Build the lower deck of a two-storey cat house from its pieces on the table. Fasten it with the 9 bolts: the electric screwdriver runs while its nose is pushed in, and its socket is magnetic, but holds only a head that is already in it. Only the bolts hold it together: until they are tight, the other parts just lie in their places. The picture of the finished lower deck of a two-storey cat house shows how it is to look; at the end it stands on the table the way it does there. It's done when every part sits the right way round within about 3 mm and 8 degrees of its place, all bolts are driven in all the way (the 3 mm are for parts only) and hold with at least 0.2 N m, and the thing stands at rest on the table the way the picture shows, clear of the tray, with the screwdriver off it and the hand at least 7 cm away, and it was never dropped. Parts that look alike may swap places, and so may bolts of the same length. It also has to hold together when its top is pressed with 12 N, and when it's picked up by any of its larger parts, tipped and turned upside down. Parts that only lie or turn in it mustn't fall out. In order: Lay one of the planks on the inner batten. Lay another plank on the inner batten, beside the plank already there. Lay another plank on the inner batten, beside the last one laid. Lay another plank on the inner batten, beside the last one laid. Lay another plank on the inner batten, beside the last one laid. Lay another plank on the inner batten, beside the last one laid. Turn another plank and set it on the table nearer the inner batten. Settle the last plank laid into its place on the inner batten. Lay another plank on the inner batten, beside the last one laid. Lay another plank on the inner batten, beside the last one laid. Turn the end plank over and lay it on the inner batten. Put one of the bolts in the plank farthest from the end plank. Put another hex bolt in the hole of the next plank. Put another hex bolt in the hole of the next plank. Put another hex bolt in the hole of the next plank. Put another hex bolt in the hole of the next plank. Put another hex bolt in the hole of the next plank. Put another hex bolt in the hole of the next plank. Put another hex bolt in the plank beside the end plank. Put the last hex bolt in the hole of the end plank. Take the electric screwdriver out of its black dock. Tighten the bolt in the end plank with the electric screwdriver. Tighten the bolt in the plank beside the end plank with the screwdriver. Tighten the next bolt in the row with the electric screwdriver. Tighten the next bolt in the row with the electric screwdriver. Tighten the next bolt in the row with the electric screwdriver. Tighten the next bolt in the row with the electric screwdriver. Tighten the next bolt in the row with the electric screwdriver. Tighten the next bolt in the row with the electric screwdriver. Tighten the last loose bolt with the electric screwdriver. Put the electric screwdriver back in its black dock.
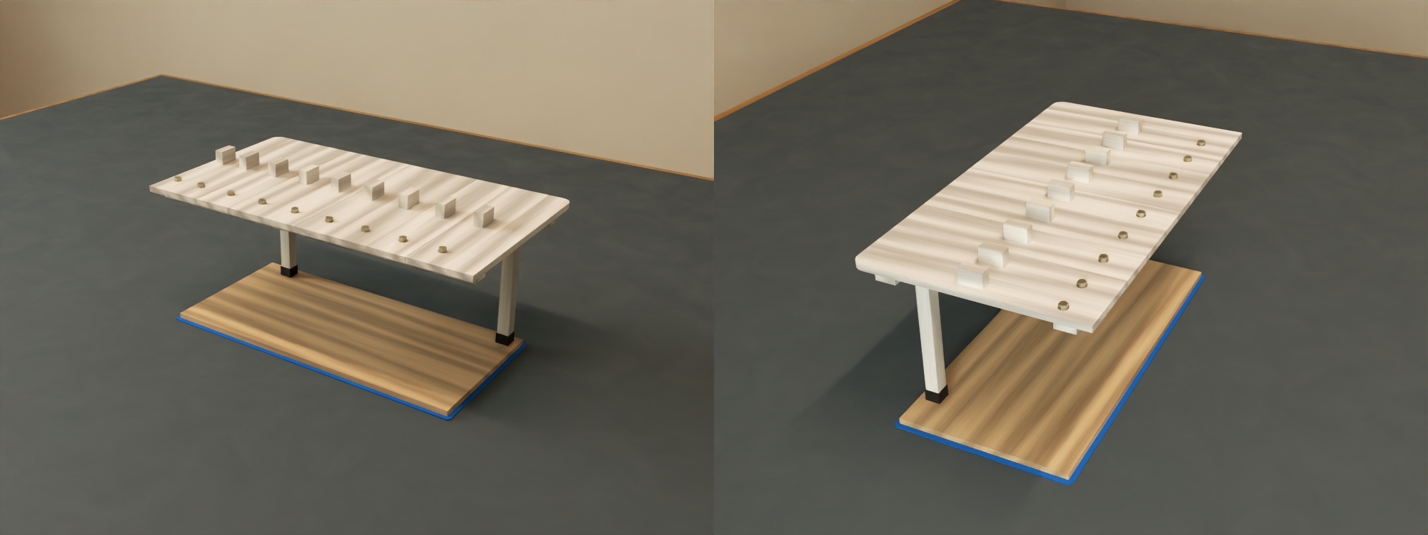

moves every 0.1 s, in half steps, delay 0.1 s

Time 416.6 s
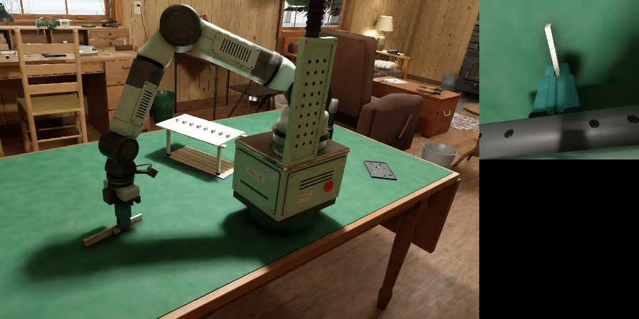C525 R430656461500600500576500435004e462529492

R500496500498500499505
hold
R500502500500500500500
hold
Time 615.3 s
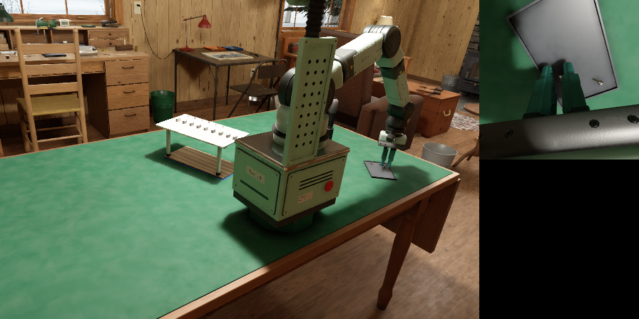C525 R655654584498600497406500533013e611533556

R500518500
R502508501
hold
hold
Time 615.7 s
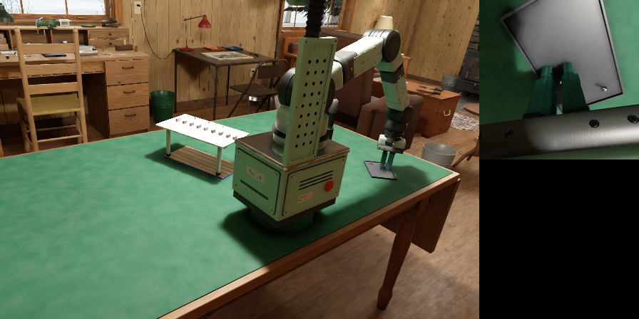C525 R655657584499600497406500533013e612537557

R500500500500500500487
hold
hold
hold
hold
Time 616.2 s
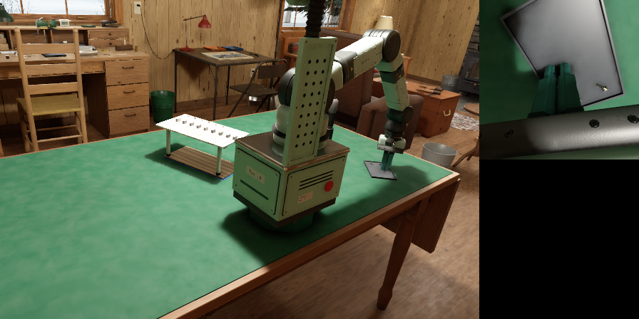C525 R655657584499600497406500533006e612537557

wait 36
R498496499
R496484500
R488468500
R470456502
R446450502
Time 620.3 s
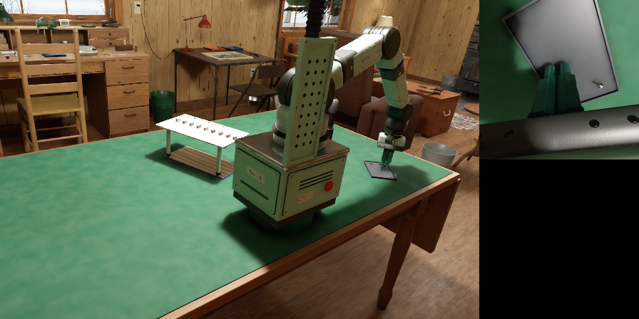C525 R654654584499600497406500533006e611533557

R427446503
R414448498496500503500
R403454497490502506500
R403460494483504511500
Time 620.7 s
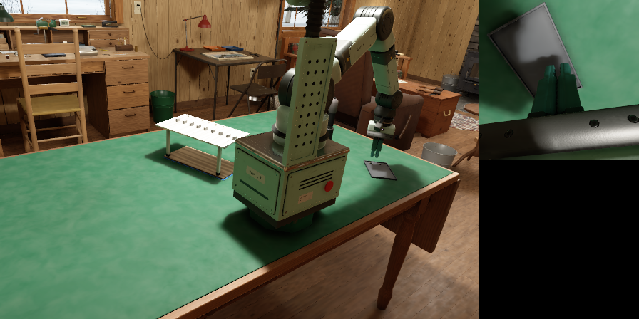C525 R639643585499600497406500533006e601519557

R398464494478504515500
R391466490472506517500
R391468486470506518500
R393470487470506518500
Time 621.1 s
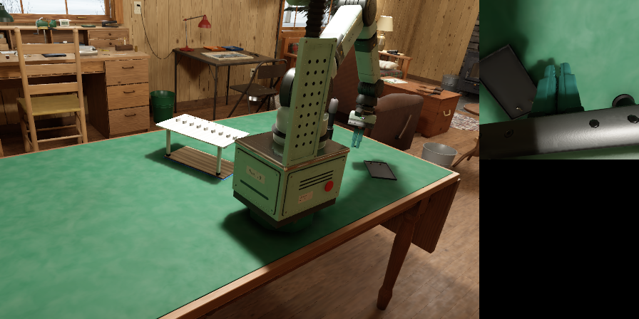C525 R617635583489598482407497537007e587512562

R394476490470506518500
R391478490470506518500
R394480490470506518500
R391478490470506518500
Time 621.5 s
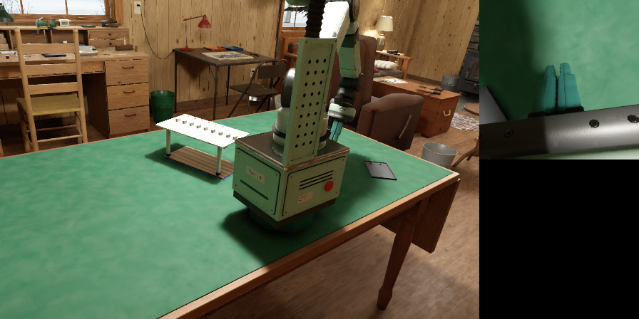C525 R594629580477589462409494542006e577511566

R393474496470506518500
R394470499468506517500
R397472500469504515500
R394472501469504515500
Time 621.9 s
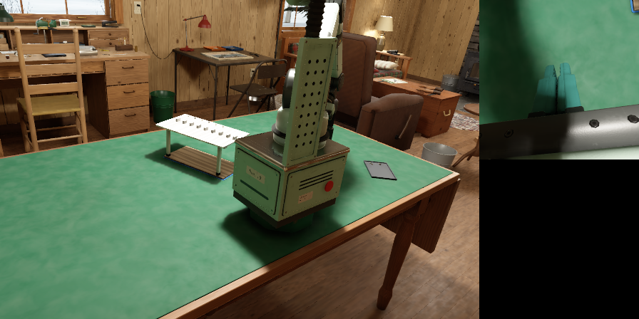C525 R571623579465575444412494547006e569513571

R398472499469506515500
R396470498469504515500
R396470498469504515500
R394470499469504515500
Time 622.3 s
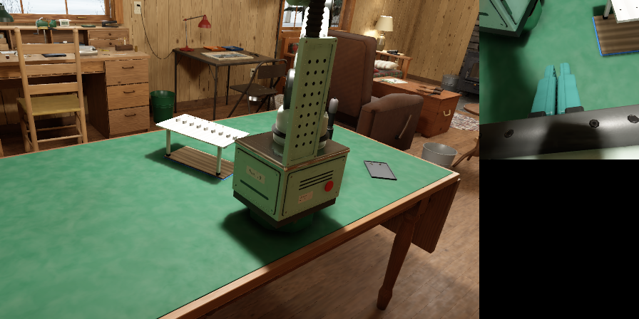C525 R548617579456556430414496551006e561517575

R393472500471504516500
R391476499469504515500
R394482499470502513500e470540522
R393490496470502513500
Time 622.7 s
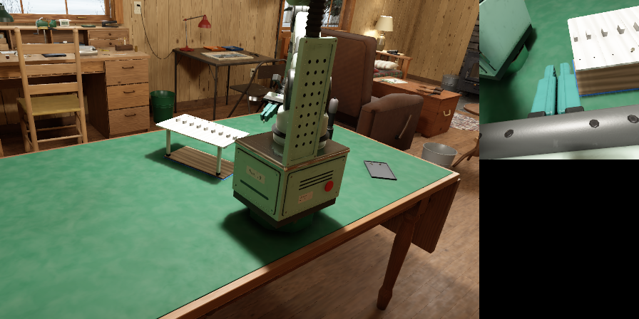C525 R525611578450534421416500553006e553523580

R398504494476502510500
R410518494484502507500
R435530494493502505500
R456536492
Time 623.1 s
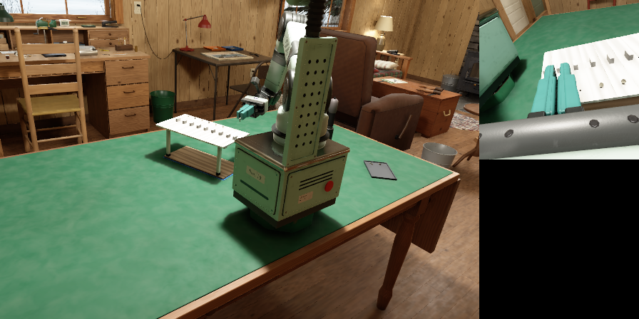C525 R504611577448516416416503554006e545533584

R478530495
R490520497
R498512499
R501506498
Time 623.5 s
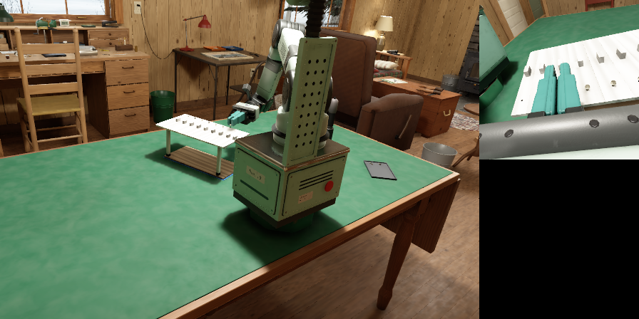C525 R497617576447514417416503554006e542539586

hold
R500502500
hold
R500500500
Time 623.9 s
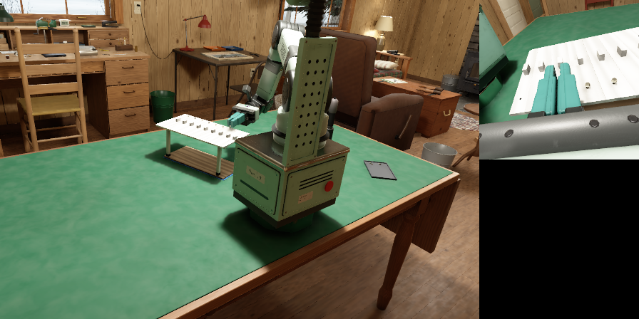C525 R497618576447515417416503554006e542539586

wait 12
R500502500
R502504501
R502506501
hold
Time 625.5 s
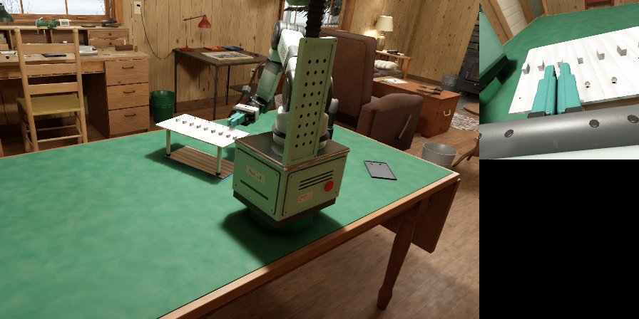C525 R498619576447515417416503554006e542540586

R500502500
hold
R500502500
hold
R500502500
R498502499
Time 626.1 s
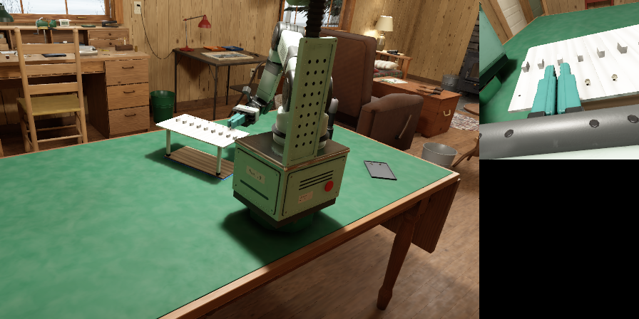C525 R498620576447515417416503554006e542540586

R499502497
R501502498
R500504500
R500504500
R498504499
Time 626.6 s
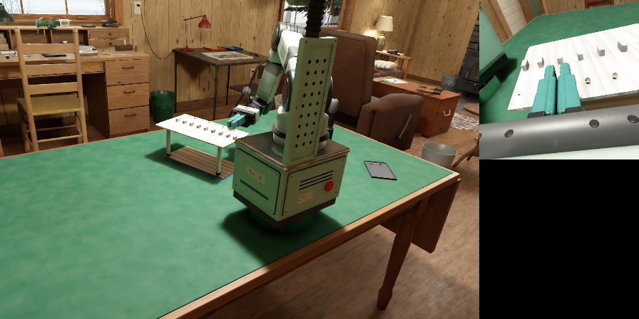C525 R498620576447515417416502554006e542541586

R498504499
R500504500
hold
hold
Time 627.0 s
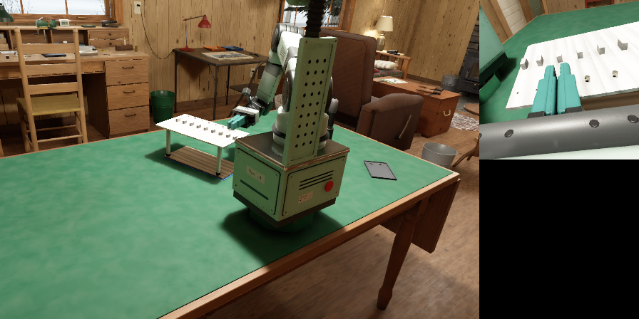C525 R498621576447515417416503554006e542542586

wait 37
R498500499500500500515
R498500499500500500507
hold
hold
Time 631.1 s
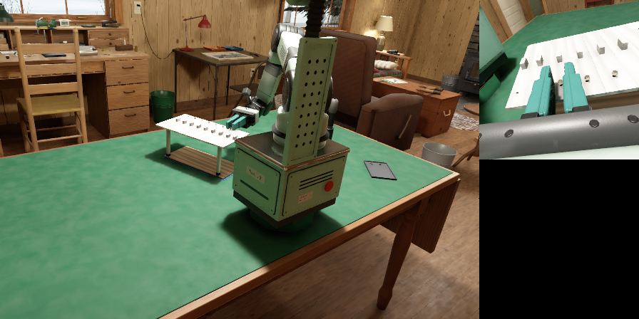C525 R498621576447515417416503554020e542542586

hold
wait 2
R504490505
R510478510500500500515
R527470517501500498500
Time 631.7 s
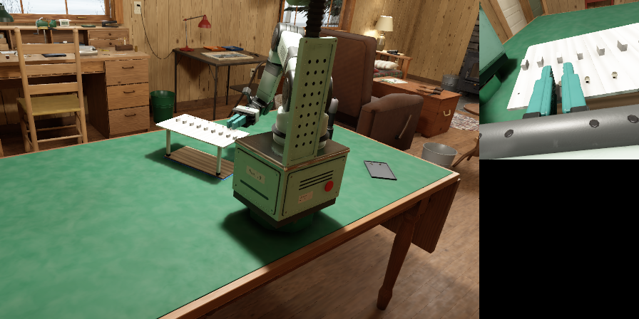C525 R498620576447514417416503554013e542541586

R547466519505500498500
R572472519514498499500
R593484517524498497500
R604498514531496497500
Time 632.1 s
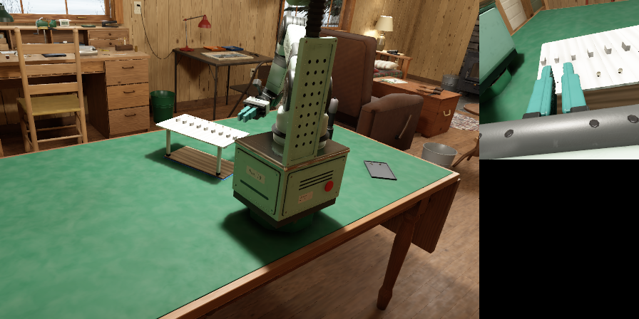C525 R508614580447519417416501554013e547534584

R606508510534494496500
R605514508537492495500
R606518506540490494500
R607520504540490494500
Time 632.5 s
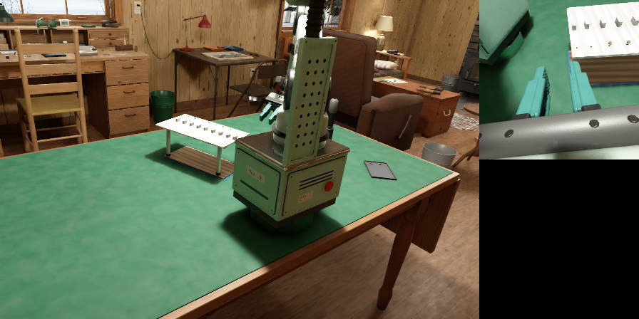C525 R533615583451544424413488549028e557525580

R610522503538488493500
R610522503536488492500
R611524502537488491500
R611522502535486490500
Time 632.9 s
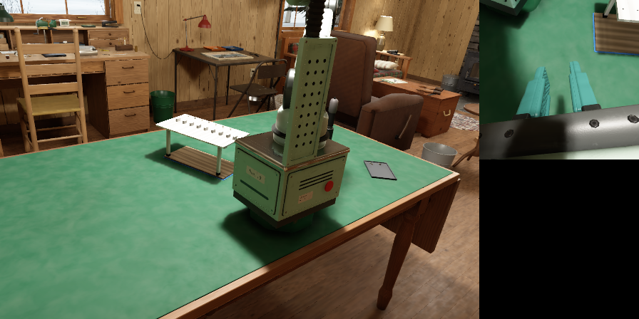C525 R553619584458563434410481538028e565517575

R611520506535486490500
R612518509535486490500
R608516511534484489500
R609514514534484489500
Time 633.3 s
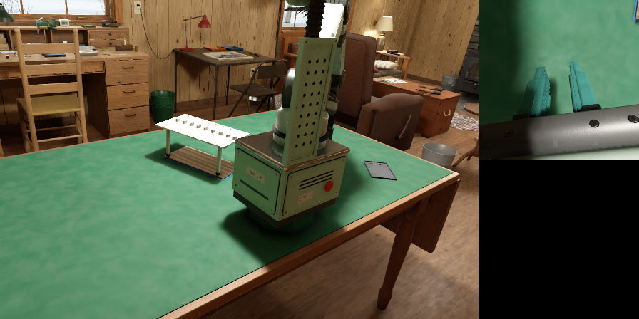C525 R577624585469581450405478524028e573512569

R609516514534482489500
R607516513533482486500
R607514513534482484500
R605518512531482485500
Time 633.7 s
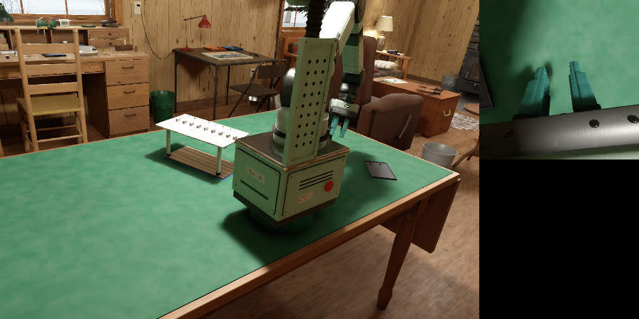C525 R604628588483594471401484504028e582510563

R608524511529482484500
R608528511528484483500
R606528510525486484500
R598532508516490491500
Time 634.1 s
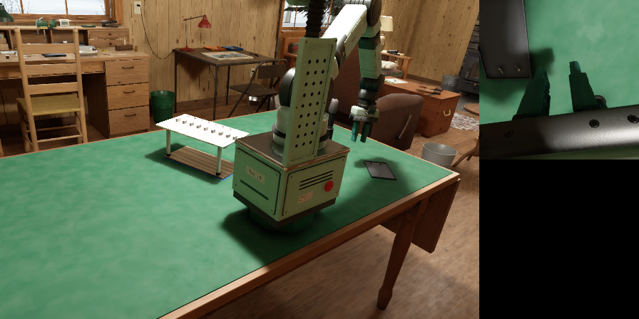C525 R627633591497599490401496489028e592511558

R598536508510494494500
R591542504
R581544501
R560544499
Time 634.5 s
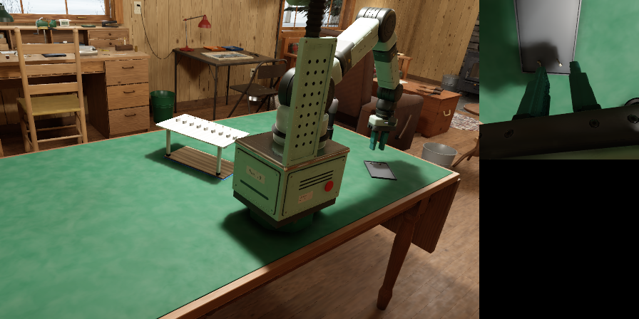C525 R647641592500600496401500485028e604521556

R538544502
R517536502
R506524501
R500512500
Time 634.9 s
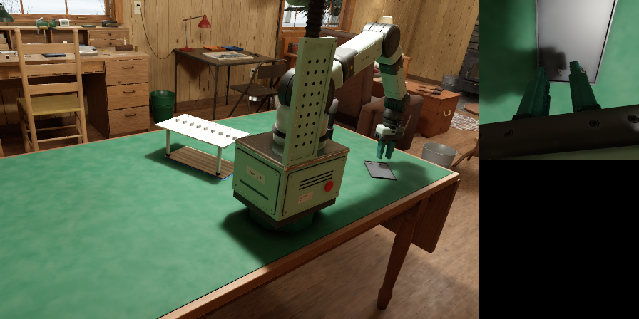C525 R654648592500600496401500485028e610532557

R500504500
hold
R500500500
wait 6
R500500500500500500485
R500508500
R502518501
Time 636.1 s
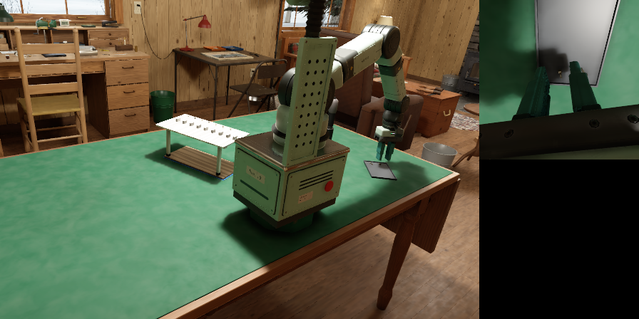C525 R654650592501600497401500485028e610533557

R502528501
R500532500
R498526499
R498516499
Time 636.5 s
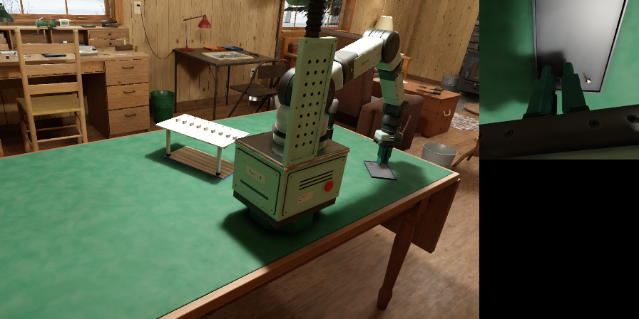C525 R655655592500600496401500485013e612538558

R500508500
hold
hold
R500500500500502500487
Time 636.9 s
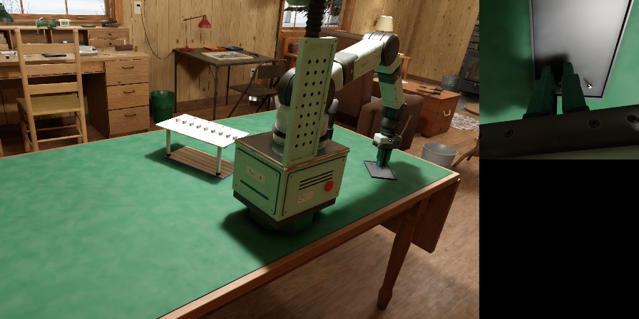C525 R654658592501600497401500485013e612539558

hold
hold
hold
hold
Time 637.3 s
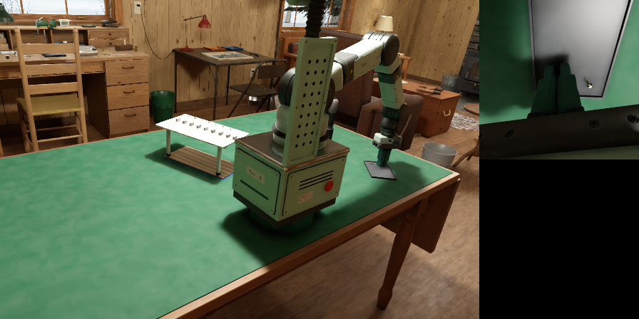C525 R654658592500600497401500486006e612539558

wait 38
R498492499
R498480499
R485464499
R463452496
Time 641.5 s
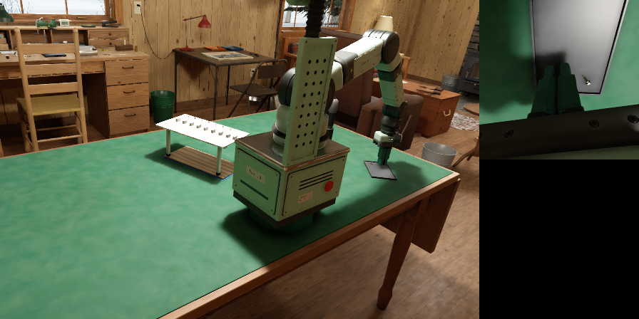C525 R654656592501600497401500486006e611537558

R439448494
R418448491
R406452492
R401456493
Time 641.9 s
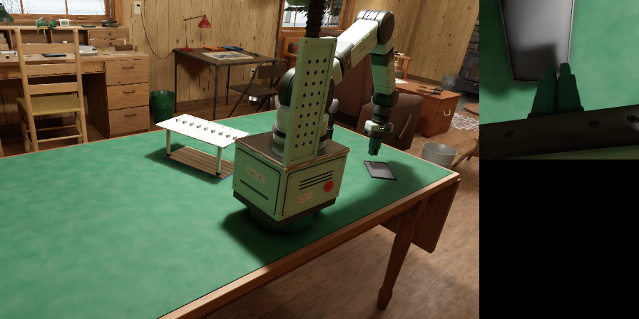C525 R642645591501600497401500486006e604523557

R398460494
R396464493
R396468491494502503500
R397474489485506506500
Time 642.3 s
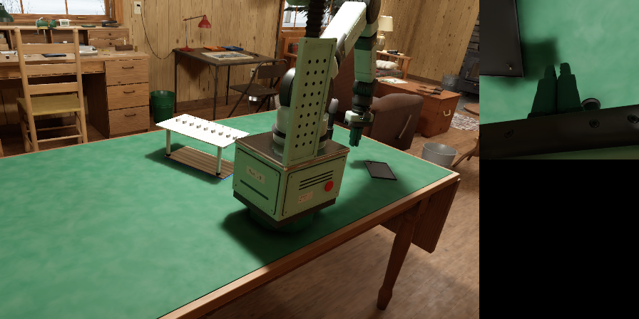C525 R617635589501600496401500486006e590509557

R396478486471514507500
R387478481456522510500
R388478480448526512500
R391476479445528513500
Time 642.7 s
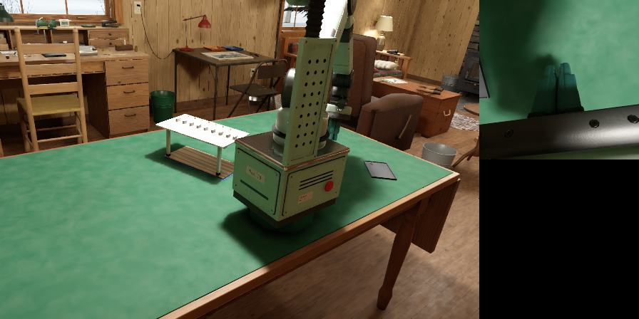C525 R594630585493596473400493499006e574505563

R390472481444528515500
R390470481444526515500
R389466482443526517500
R386464483443526517500
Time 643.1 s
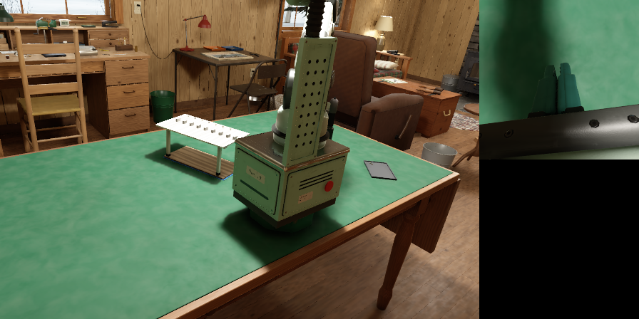C525 R573625581479580443403488520006e564512571

R385462485443524517500
R390462488443522517500
R389464489442522518500
R389466489444522519500
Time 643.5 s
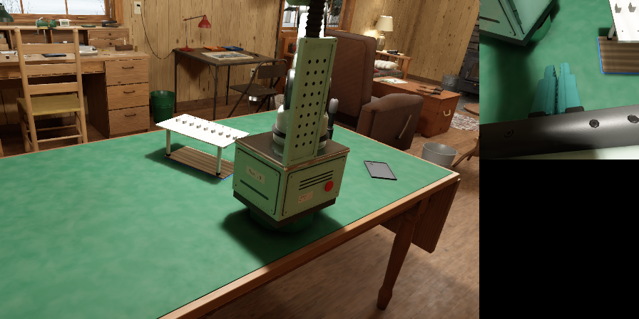C525 R546615577458543420410492543006e559522578

R388470491455518516500
R391476490473510512500
R395488488487506507500
R402502487
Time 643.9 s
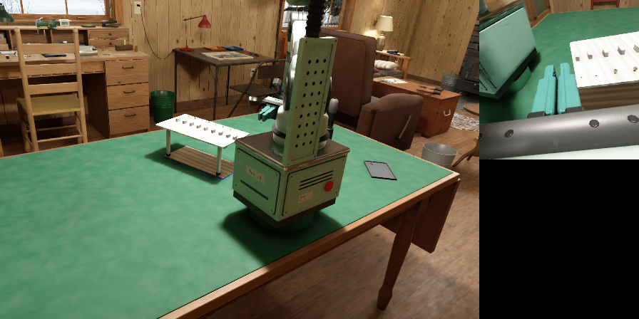C525 R523610575447515417416497553006e553530583

R416518486
R436532488500500500500
R461536492
R480530496
